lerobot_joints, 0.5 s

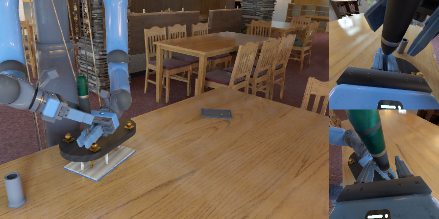R joints 13 9 96 64 -99 97, 512 -112 216, 16 87 -46, 99 -14 7, 60. L joints -26 4 81 69 -34 99, 528 -128 139, 50 -82 -28, -86 -50 -8, 14. Torso joints 724. Base. Camera 1291 -403 573, -74 55 -38, 58 81 3
{"right_j1.pos": 13.0, "right_j2.pos": 8.5, "right_j3.pos": 96.1, "right_j4.pos": 64.1, "right_j5.pos": -98.8, "right_j6.pos": 97.2, "right_grip.pos": 63, "left_j1.pos": -25.7, "left_j2.pos": 3.8, "left_j3.pos": 80.6, "left_j4.pos": 68.7, "left_j5.pos": -34.0, "left_j6.pos": 99.4, "left_grip.pos": 15, "t1.pos": 724.4, "forward.pos": 0.0, "left.pos": 0.0, "turn_left.pos": 0.0}

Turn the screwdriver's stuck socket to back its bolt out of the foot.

{"right_j1.pos": 12.9, "right_j2.pos": 8.5, "right_j3.pos": 96.2, "right_j4.pos": 64.0, "right_j5.pos": -98.8, "right_j6.pos": 97.3, "right_grip.pos": 63, "left_j1.pos": -25.5, "left_j2.pos": 3.6, "left_j3.pos": 80.8, "left_j4.pos": 68.3, "left_j5.pos": -34.3, "left_j6.pos": 100.0, "left_grip.pos": 0, "t1.pos": 724.4, "forward.pos": 0.0, "left.pos": 0.0, "turn_left.pos": 0.0}
